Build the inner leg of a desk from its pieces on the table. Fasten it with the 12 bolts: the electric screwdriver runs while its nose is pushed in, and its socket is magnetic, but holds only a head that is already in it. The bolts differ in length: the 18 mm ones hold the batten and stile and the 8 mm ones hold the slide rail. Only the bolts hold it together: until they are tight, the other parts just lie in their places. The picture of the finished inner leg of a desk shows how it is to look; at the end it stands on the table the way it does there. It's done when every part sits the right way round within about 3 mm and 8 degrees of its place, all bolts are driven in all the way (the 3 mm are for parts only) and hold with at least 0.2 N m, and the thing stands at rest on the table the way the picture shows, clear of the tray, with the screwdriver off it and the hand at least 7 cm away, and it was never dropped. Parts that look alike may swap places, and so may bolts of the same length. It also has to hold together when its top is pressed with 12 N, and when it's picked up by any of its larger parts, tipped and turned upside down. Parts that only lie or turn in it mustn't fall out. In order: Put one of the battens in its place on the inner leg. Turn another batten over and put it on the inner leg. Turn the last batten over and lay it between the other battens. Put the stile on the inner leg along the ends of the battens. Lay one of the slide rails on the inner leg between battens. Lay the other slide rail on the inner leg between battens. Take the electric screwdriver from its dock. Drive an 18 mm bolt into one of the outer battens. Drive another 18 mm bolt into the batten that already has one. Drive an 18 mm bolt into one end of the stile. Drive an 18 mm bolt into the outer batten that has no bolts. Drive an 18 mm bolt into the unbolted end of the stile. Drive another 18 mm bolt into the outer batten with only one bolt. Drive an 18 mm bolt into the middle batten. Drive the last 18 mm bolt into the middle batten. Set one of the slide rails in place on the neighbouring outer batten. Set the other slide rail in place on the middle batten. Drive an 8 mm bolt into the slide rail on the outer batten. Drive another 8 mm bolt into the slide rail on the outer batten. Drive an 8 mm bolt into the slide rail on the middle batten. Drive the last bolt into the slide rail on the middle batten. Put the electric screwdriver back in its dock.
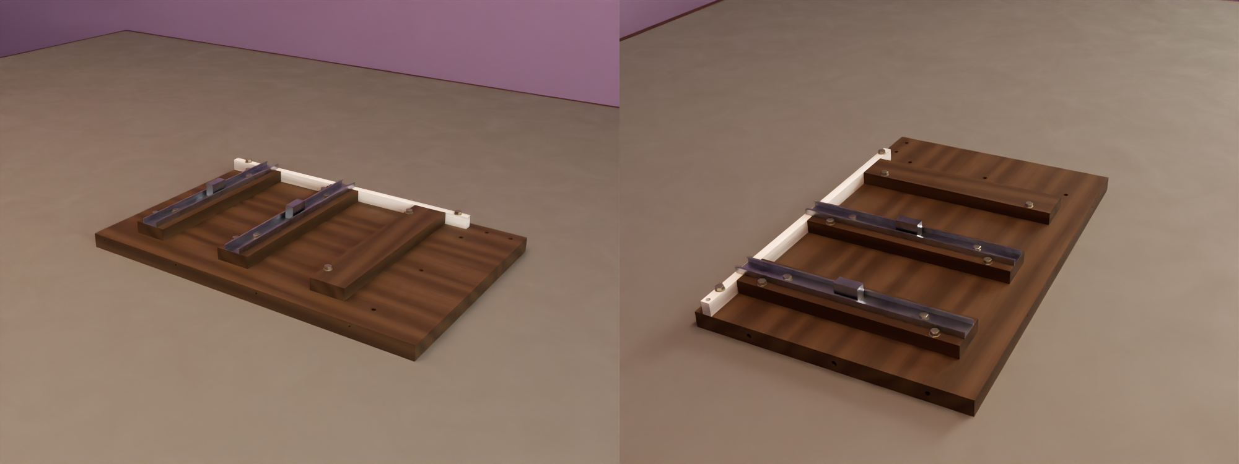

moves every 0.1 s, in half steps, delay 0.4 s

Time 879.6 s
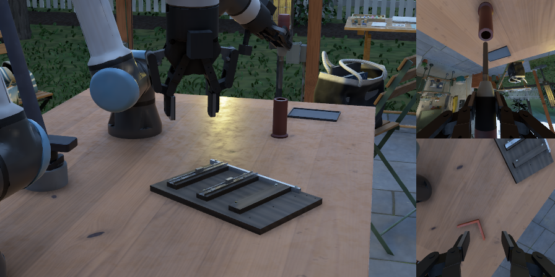C517 R497563493499600505596500527055 L553573687560559554434500575031

L502556499
L500562500
L499562498
L499556498
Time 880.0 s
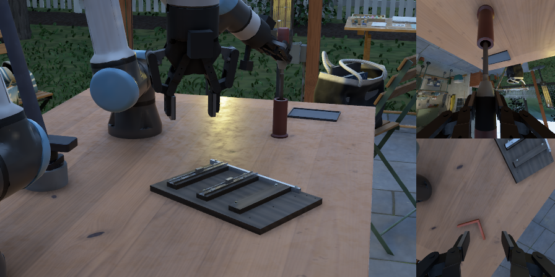C517 R497563493499600505596500527055 L553583688560558555432500574031

L500544500
L500532500
L500524500
L499516498
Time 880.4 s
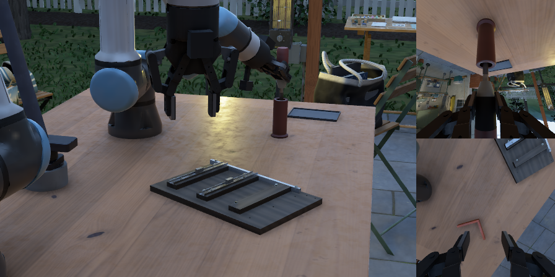C517 R497563493499600505596500527055 L553596687560558555432500574031

L499514498
L500512500
L503508501
L502504499
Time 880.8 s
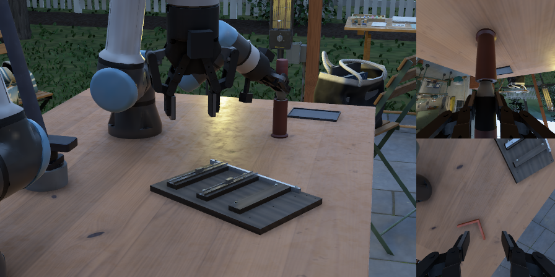C517 R498563493499600505596500527055 L553603687560558555432500574031

hold
hold
hold
hold
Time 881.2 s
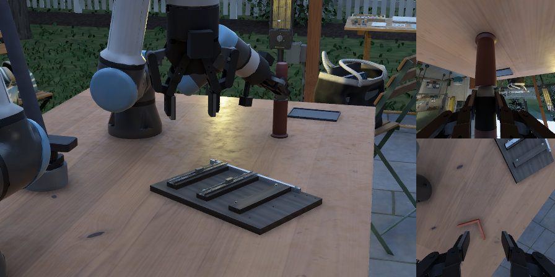C517 R498563493499600505596500527055 L553604687560558555432500574031

hold
L504502498500500500529
hold
hold
hold
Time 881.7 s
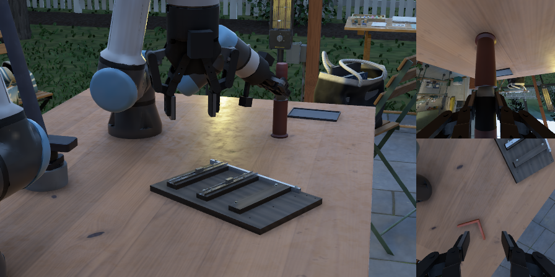C517 R497563493499600505596500527055 L553605688560557556432500574031

hold
hold
L498500501
L494496496
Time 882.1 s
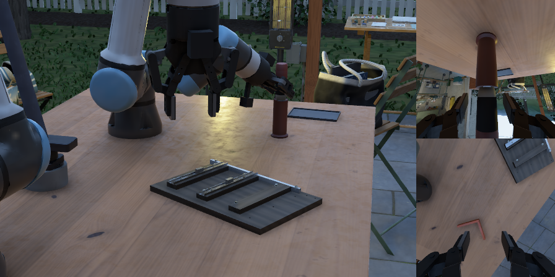C517 R498563493499600505596500527055 L554605687560557556432500573060

L487488490
L476476480
L467466473
L462462468
L464458466
L469444468
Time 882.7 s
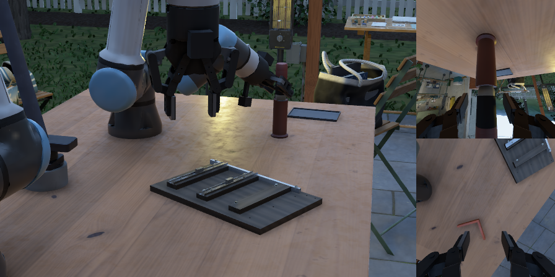C517 R498563493499600505596500527055 L552604686560557556432500574060

L471436473
L477446482
L486468488
L494486496
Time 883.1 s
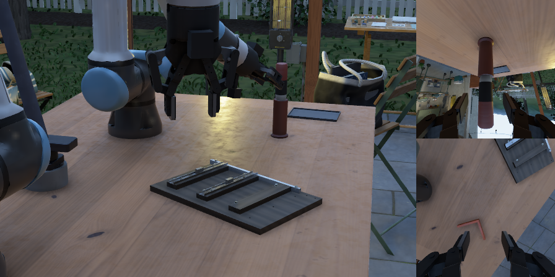C517 R498563493499600505596500527055 L545596680561557556432500574060

hold
hold
hold
hold
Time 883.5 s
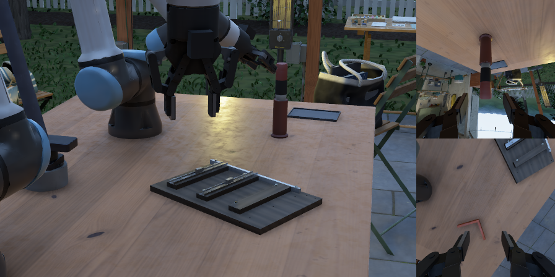C517 R498563493499600505596500527055 L540585675561557556432500574060

hold
hold
hold
hold
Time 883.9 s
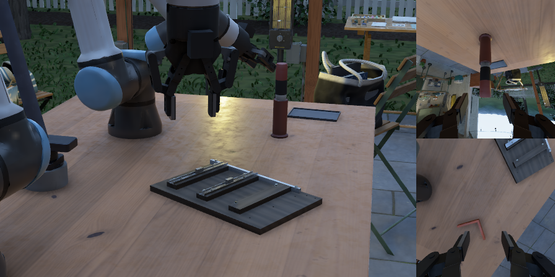C517 R497563493499600505596500527055 L540584675560557556432500574060

hold
hold
hold
hold
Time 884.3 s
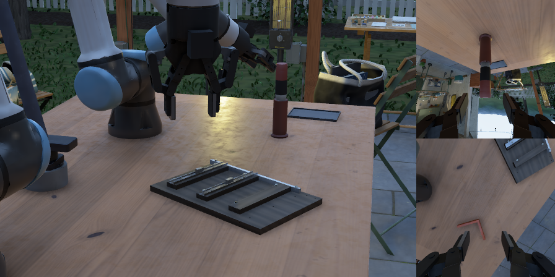C517 R497563493499600505596500527055 L540584675560557556432500574060

hold
hold
hold
hold
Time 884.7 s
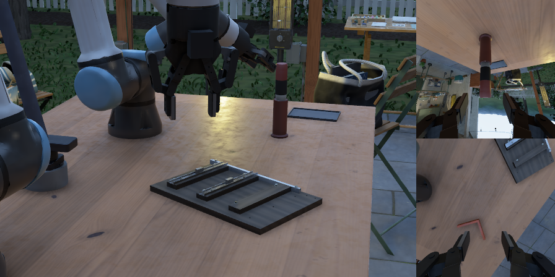C517 R497563493499600505596500527055 L540584675560557556432500574060

done
